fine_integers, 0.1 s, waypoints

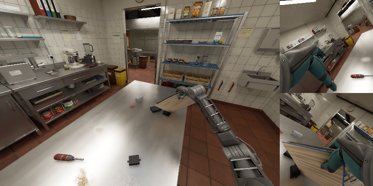R 461 -773 1042, 22 -35 -91, 79 -48 38, 18, tips 16 24 124, 21 59 125, 3 56 124, -12 54 121. L 569 240 1212, 47 -17 -87, -80 32 -50, 96, tips 15 12 123, 22 -106 124, 4 -106 125, -12 -107 122. Base. Head -46 30. Camera 223 -65 1465, 60 -62 -50, -71 -70 0
46059,-77284,104246,23908,12820,419,1815,1625,2419,12409,2071,5856,12542,284,5612,12436,-1208,5366,12092,56897,23982,121185,-15610,22920,-6069,9600,1505,1221,12297,2159,-10560,12411,411,-10590,12529,-1230,-10667,12203,0,0,0,-7951,5287

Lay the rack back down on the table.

46011,-77248,104540,23742,12749,382,411,1937,6927,10224,1942,3208,11235,424,4422,11804,-1194,4951,11951,56878,24015,121155,-15613,22917,-6073,9561,1506,1229,12328,2150,-10512,12447,414,-10559,12527,-1282,-10570,12208,8,-5,0,-7949,5288
